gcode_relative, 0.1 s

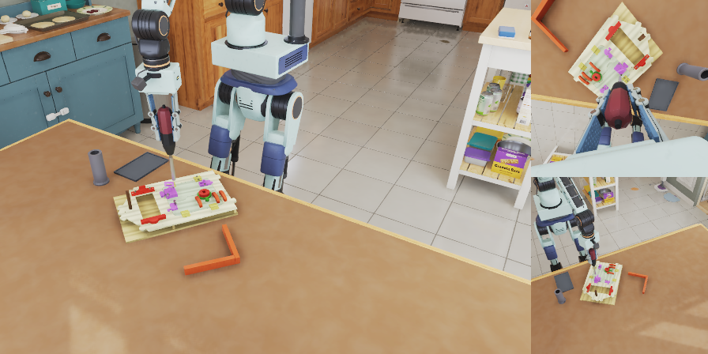R 560 110 209, -2 1 -100, 44 -90 -2, 34. Base. Camera 1338 923 773, -71 -46 -54, -54 84 0

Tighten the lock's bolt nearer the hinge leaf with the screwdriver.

G91 G1 X1.1 Y-0.7 Z-3.5 A0.1 B0.2 C0.0 S0.0
